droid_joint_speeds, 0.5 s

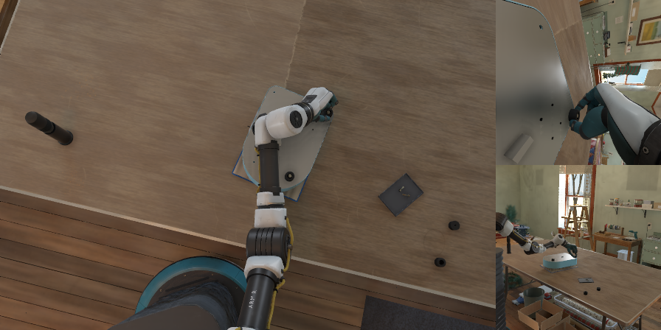R joints 41 25 52 -28 -64 12, 549 -607 102, -31 -57 -76, 86 -50 2, 8, tips 15 30 124, 16 60 125, 7 45 64, -11 43 57, -21 42 52. Torso joints 319. Base. Camera 251 -275 1259, 18 -6 -98, -29 -96 0

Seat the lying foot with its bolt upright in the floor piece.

[-0.01, 0.00, -0.02, -0.01, 0.02, 0.02, 1.00, 0.000, 0.000, 0.000, 0.000, 0.000, 0.000, 0.000, 0.000, 0.000, 0.000, 0.000, 0.000, 0.000, 0.000, 0.000, 0.000, 0.000, 0.000, 0.000]
